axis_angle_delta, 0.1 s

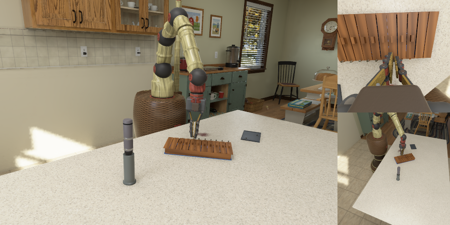R 566 -240 63, -1 -3 -100, -78 -63 2, 5. Base. Camera 1307 -1064 474, -72 64 -27, 66 75 2

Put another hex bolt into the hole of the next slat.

position: 0.0 0.0 -0.2; gripper: 0.4
